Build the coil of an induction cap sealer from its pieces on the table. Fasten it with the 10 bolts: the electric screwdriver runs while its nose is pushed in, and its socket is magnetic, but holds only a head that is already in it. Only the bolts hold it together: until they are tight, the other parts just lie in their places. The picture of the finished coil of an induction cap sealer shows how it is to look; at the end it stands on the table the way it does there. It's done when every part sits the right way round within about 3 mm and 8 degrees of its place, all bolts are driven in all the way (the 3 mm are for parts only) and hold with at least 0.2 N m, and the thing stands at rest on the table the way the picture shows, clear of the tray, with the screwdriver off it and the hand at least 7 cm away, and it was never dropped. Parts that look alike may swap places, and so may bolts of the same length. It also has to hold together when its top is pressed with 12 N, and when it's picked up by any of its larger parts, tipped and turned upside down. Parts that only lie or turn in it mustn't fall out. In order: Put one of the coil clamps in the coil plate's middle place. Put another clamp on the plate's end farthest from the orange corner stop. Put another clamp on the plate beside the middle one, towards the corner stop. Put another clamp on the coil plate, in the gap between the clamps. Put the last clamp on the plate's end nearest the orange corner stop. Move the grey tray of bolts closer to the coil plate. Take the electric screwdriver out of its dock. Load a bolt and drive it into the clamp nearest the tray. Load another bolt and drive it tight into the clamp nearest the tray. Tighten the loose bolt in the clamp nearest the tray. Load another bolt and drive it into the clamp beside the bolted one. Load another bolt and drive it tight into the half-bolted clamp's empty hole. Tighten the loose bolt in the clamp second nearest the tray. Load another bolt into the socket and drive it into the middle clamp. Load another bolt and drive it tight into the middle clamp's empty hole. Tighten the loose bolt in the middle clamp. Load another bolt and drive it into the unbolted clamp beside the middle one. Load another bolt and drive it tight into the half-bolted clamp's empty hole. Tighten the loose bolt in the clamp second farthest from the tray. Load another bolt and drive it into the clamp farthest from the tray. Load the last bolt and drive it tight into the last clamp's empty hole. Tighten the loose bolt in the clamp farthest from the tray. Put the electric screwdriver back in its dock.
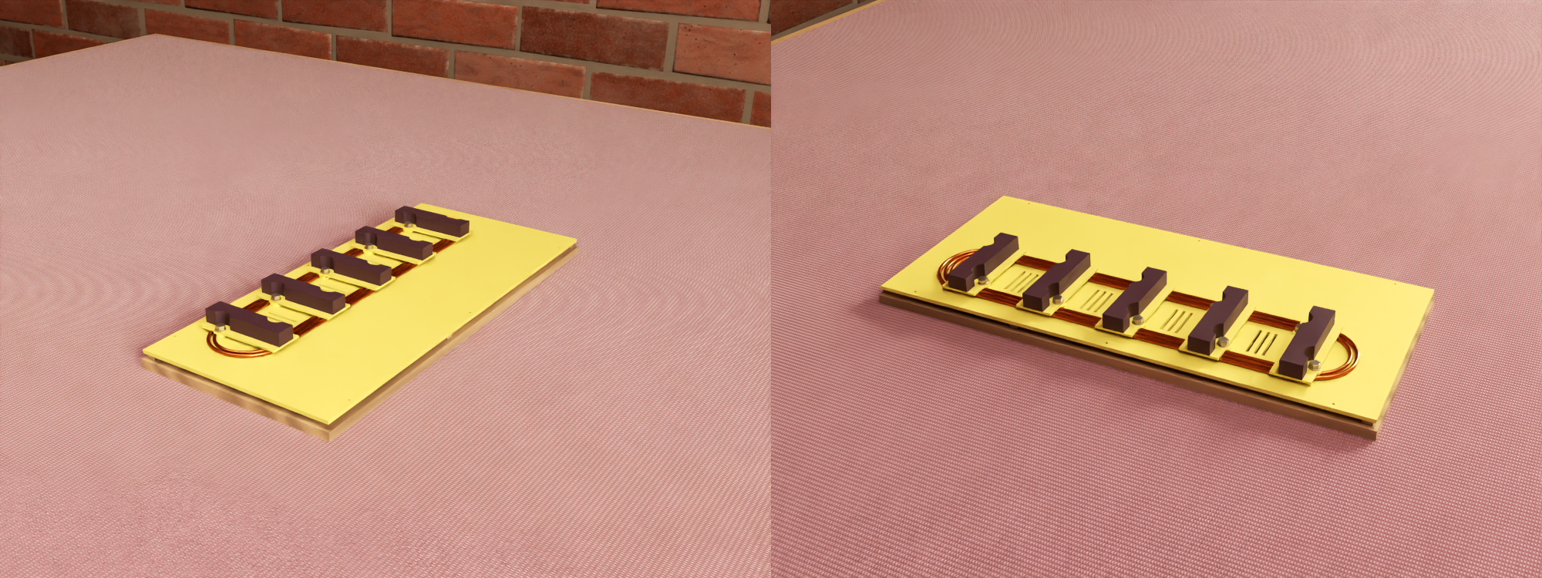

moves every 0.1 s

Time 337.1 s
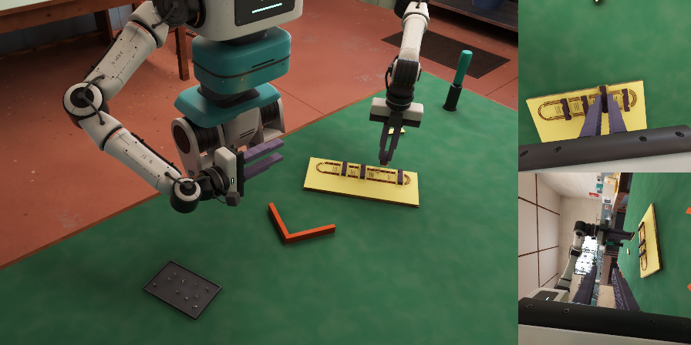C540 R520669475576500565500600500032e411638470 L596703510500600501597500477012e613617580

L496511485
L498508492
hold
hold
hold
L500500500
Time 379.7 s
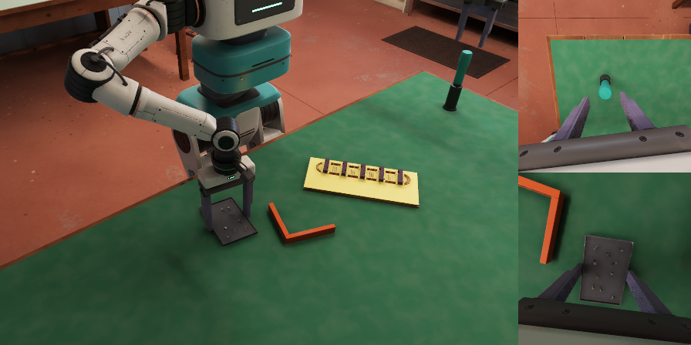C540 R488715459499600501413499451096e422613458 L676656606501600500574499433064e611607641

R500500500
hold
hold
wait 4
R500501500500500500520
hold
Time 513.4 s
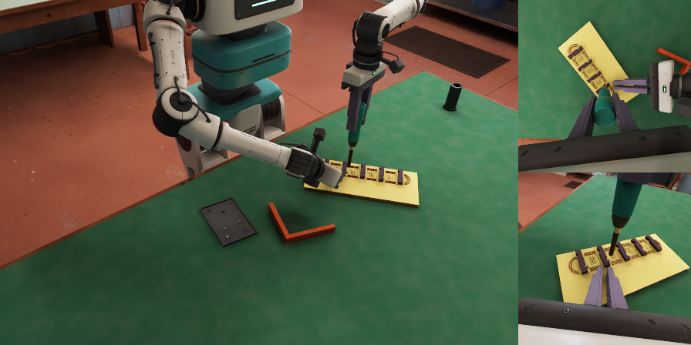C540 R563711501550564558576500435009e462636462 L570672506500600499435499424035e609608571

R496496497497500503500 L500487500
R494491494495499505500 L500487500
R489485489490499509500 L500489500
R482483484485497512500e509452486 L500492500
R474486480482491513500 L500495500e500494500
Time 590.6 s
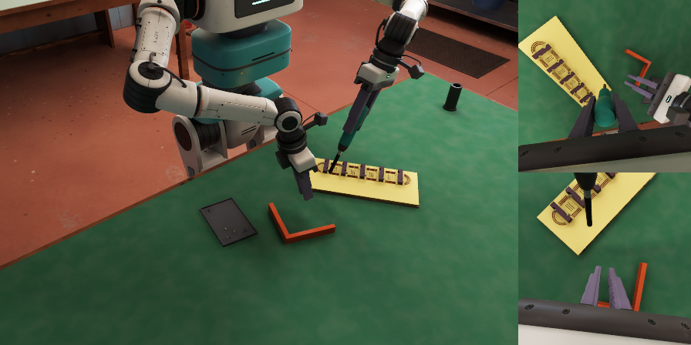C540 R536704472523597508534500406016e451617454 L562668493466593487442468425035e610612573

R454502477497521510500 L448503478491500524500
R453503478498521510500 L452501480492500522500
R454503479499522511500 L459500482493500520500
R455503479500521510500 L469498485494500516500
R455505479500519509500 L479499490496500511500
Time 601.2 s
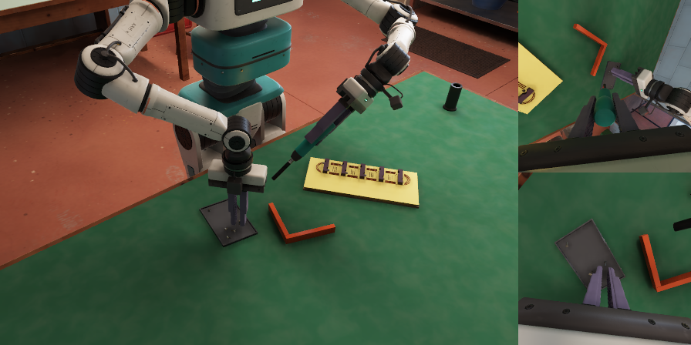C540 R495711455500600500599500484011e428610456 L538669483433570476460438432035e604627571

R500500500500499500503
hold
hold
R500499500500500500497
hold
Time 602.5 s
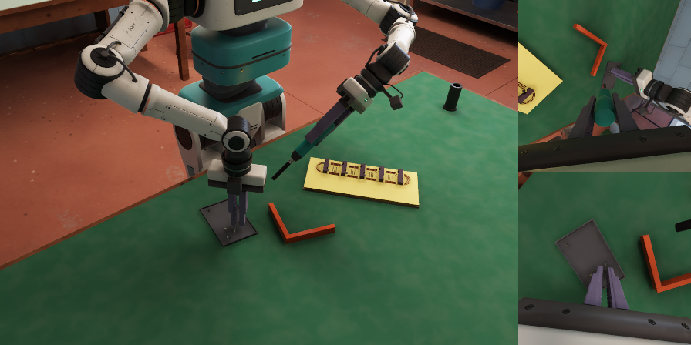C540 R494712455500600500599500485010e428610456 L538669483433570476460438432035e604627571

R500504501500500500503
R500506500499500500503e504499498
R500507500499500500496
R501507500
R501506501
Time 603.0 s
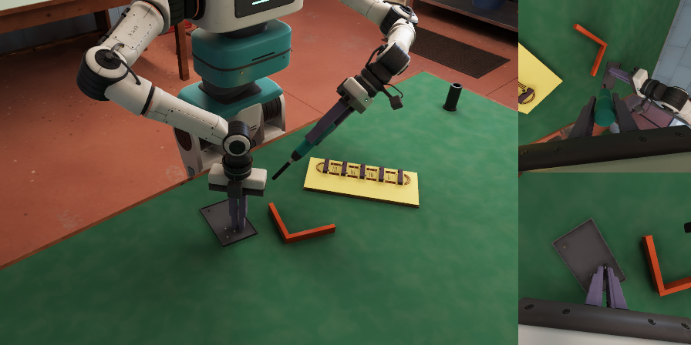C540 R495715455500600499599500485008e429611456 L538669483433570476460438432035e604628571

R500505500
R499503500
R499502500
R499502500501500500497
hold
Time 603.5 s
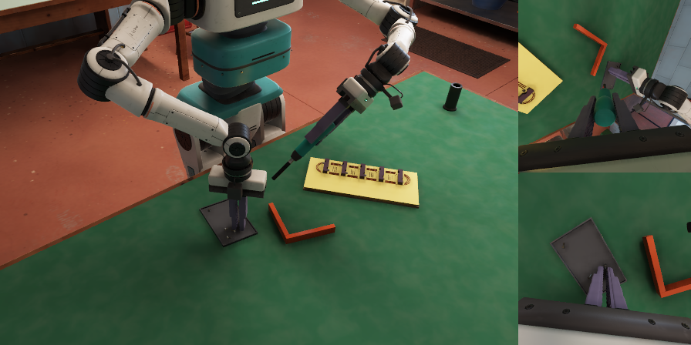C540 R495716455500600500599500485008e430611456 L538669483433570476460438432035e604628571

hold
R500503500500500501505
R499503500500500501505
R499503501500500500505
hold
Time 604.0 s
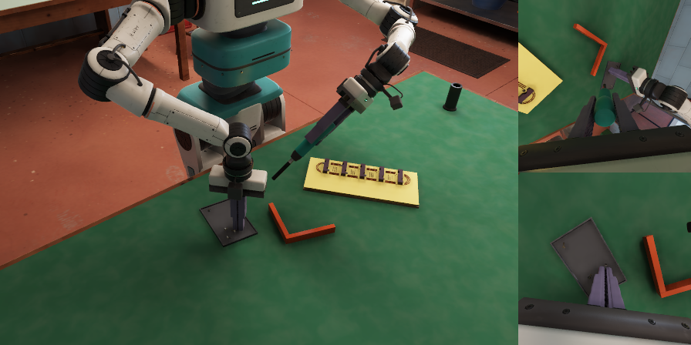C540 R495716455500600499599500485003e430611456 L538669483433570476460438432035e604628571

hold
hold
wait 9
R499502501
R499500501 L498499499
R499497501501501500500 L495499498
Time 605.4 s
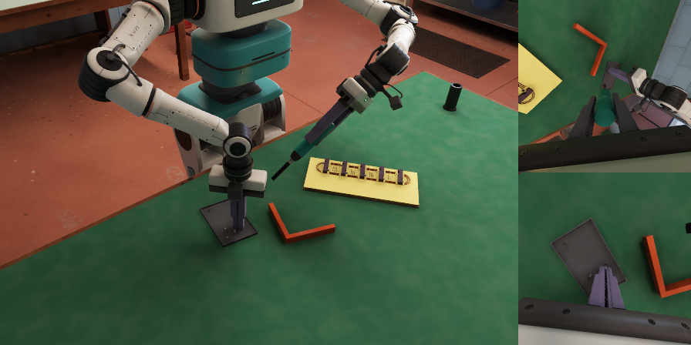C540 R495716455500600500599500484002e430611456 L538669482433570476460438432035e604628571

R500492503502504500500 L490499497
R500488504504508499500 L486499496
R500486508507514498500 L483498494
R500485511510521496500 L482498493
R500486515513528494500 L484499493
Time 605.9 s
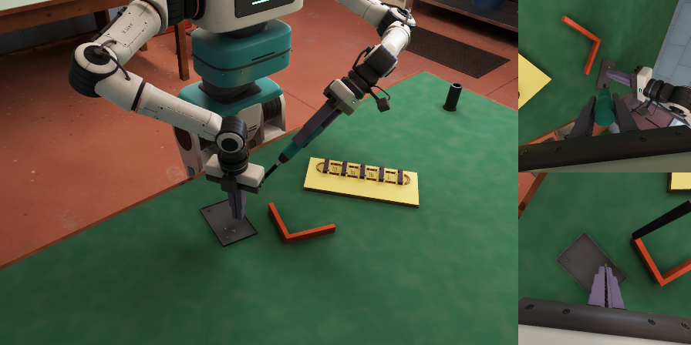C540 R495709459504599509593500464002e425610457 L530669480433570476460439432035e601628567

R501488518516533491500 L489500495
R503488517515536488500 L494499497
R503487515514536486500e461494520 L497499499
R503488513511532486500
R503490510507526488500
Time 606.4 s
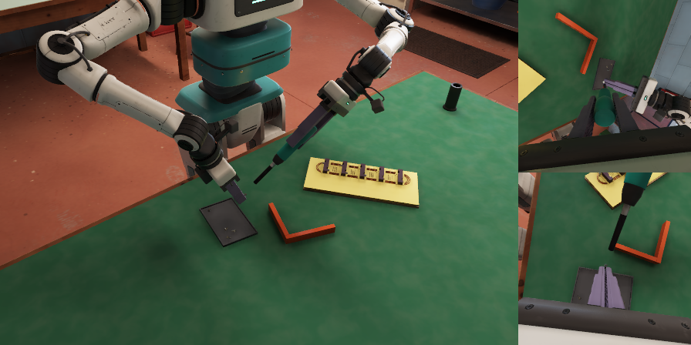C540 R496702467539589521548500412002e406607466 L527669478433570476460439432035e600628564

R502493506505518491500
R501495503503511494500
R500498502501506497500
hold
R500500500
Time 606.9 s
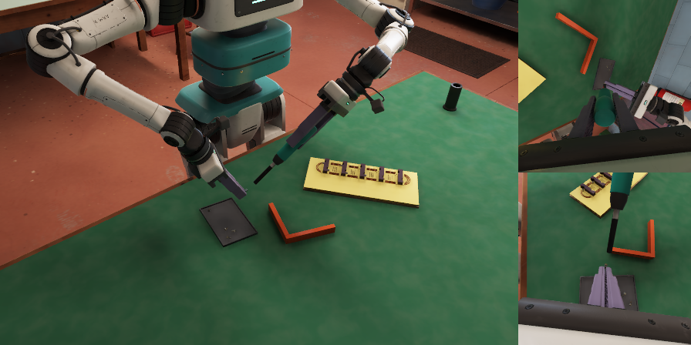C540 R496700469549585518534500406002e399606471 L527669478433570476460439432035e600628564

hold
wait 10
L499500500
L497502500
L495504500
L493506499
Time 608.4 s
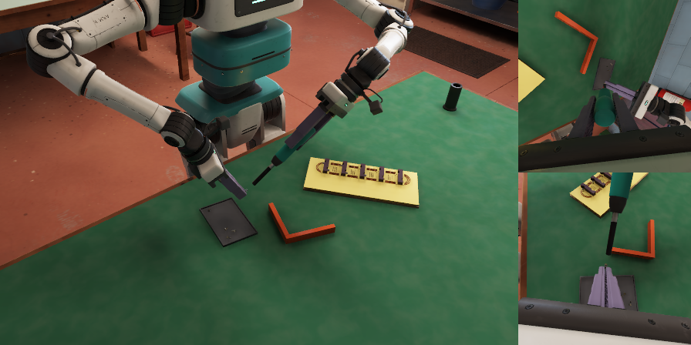C540 R497700469549585518534500406002e399606471 L526670478433570476460438432035e599629564

L492506499
L493506499
L495504499
R500499500 L496502499
L497501499
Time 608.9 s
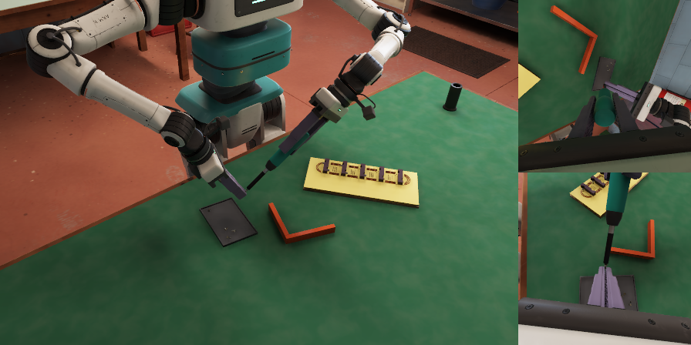C540 R497700469549585518534500406002e399606471 L522673477433570476460439432035e597630563

L498501499
L499501499
hold
L499500500
hold
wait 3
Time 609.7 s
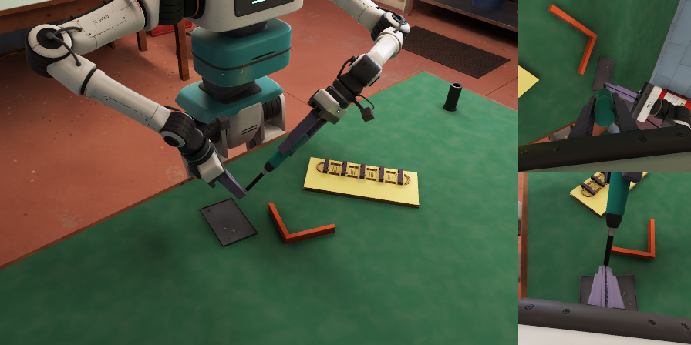C540 R496700468549586518534500406002e399606471 L522674477433570476460439432035e597630562

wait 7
L498499499
hold
L499500499
R501499501 L500501499
L501501499
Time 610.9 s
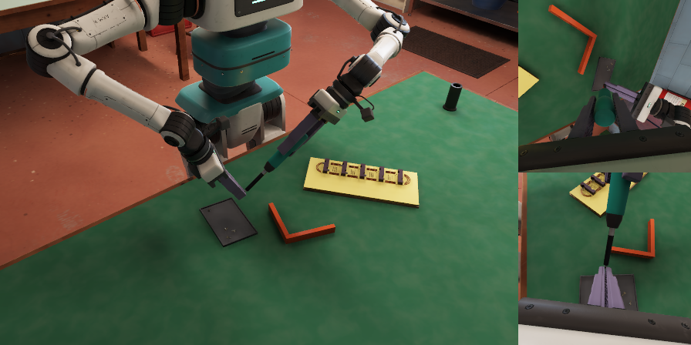C540 R496700468548586517534500406002e399606471 L522674477433570476460439432035e597630562

L501501501
L500501501
L498500501
hold
L498501499
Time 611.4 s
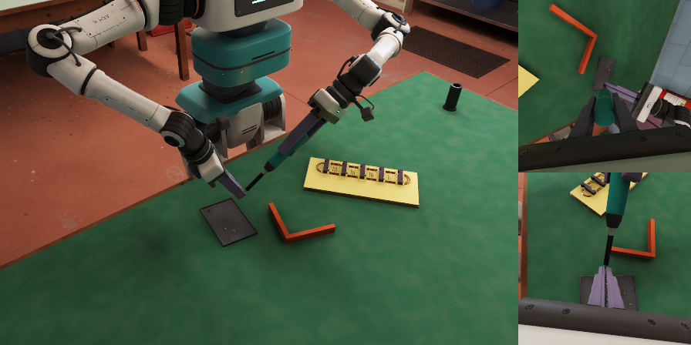C540 R496700469548586518534500406002e399606471 L522674477433570476460439432035e597631563

L498503498
L496504498
L496504499
L496504499
L496504499
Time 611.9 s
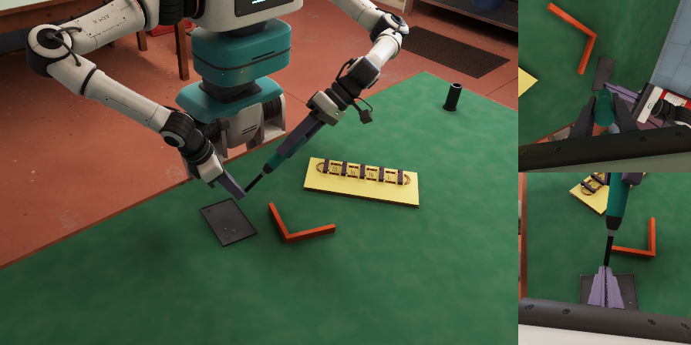C540 R496701468548586517534500406002e399606471 L521675477433570476460439432035e596631562

L496503499
hold
hold
R503498502502500496500
R503498502504500491500
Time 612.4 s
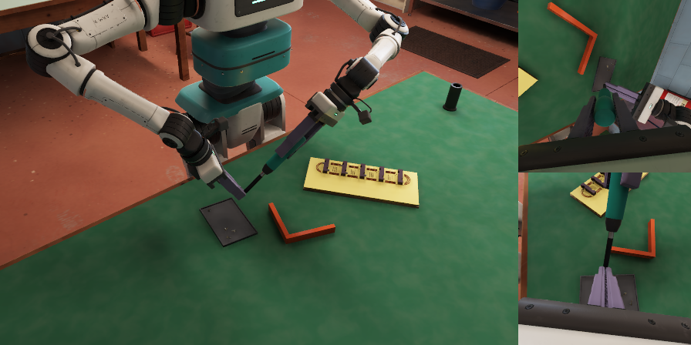C540 R496701469551584519534501406001e399606471 L520675477433571476460439432035e596631562

R503498502504500487500 L497500499
R504499502504500486500 L496500499
R503499500504500489500
R503498500502500493505
L497500499
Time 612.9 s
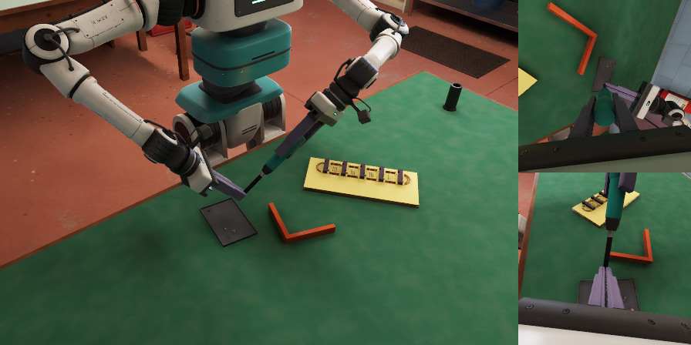C540 R496701468564573523534500406002e396607473 L520675476434571476460439432035e596631561

L498499500
L499498500
L501497500
L501497500
L500497500
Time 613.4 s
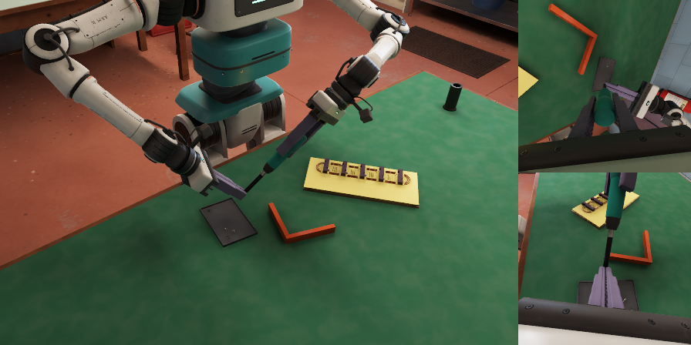C540 R497700469565573523534500406001e396607473 L521674477434571476460439432035e596631562

L499498500499500501500
hold
hold
hold
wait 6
R501501501501500499514
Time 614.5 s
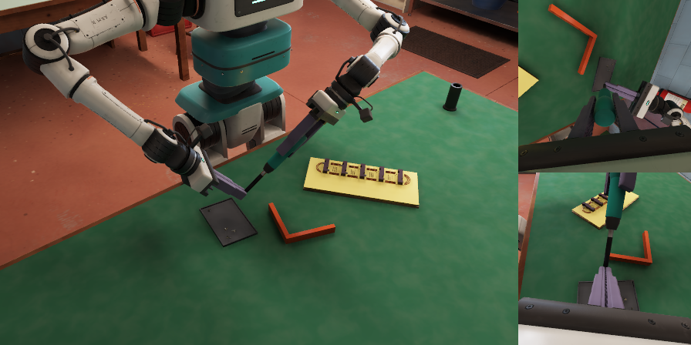C540 R497700469565573523534500406001e396607473 L521674477434571476460439432035e596631562

R501501501501500499508
R501500501500500500500
hold
hold
R499500500500500500497
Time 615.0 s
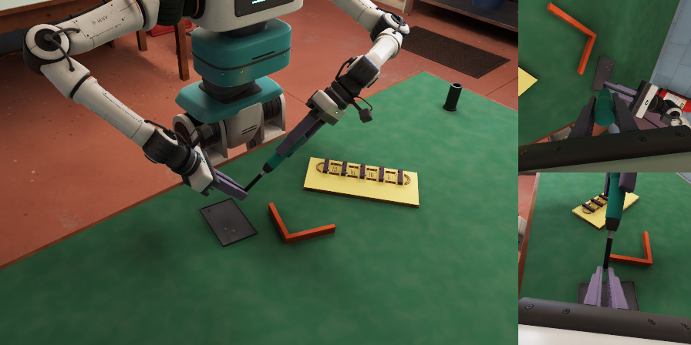C540 R497700469565572523534500406010e397607473 L521674477433570476460438432035e596631562

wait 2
L501499500
L502497501
L505495502
L511492505500500499500
L519490509501500496500
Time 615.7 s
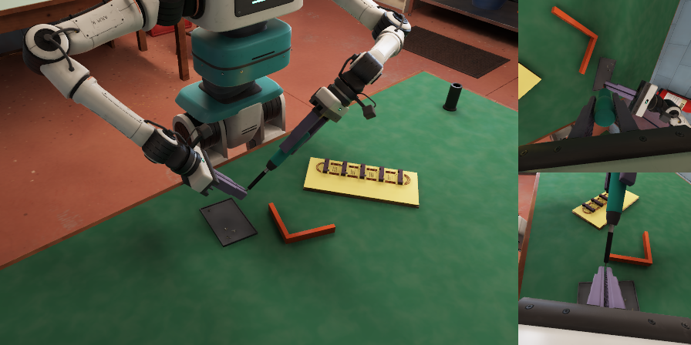C540 R497700469565572523534500406004e396607473 L524672478434571476459439432035e598630563

R500500500500500500505 L526490514502500493500
R501500500 L533493519504500490500
R504500501500499500500 L539495522505500487500
R509500503500498500500 L543496525506500484500
R517500506501497500500 L545496527506500483500
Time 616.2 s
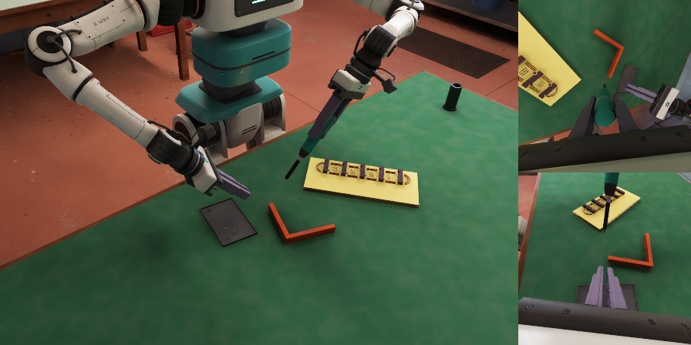C540 R500700470565572525536500407007e398608472 L544669490454587482447457427035e606619569

R524501509501495499500 L546496528506500483500
R532502512500493499500 L546495528507500483500
R536502514500493499500 L545494528507500483500
R540501516501493498500e534510481 L544495526506500483500
R542500516501492498500 L543497525506500484500
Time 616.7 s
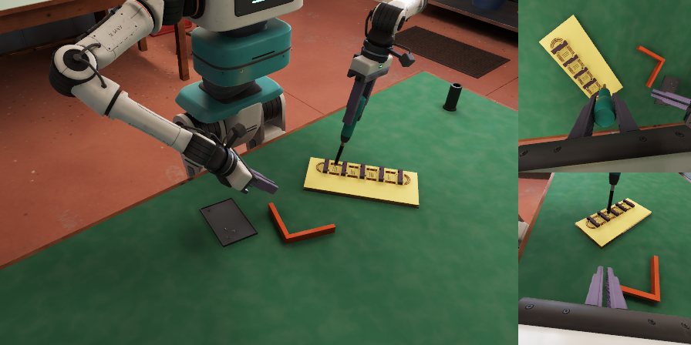C540 R519701477563570535548501412007e412613463 L569667505484599493437485424035e612608576

R542500516500492499500 L536501522506500486500
R540501516500492499500 L528506517504500489500
R539501516501492498500 L518509511502500493500
R539501516501492498500 L510511506502501497500
R541501515501492499500 L504509502
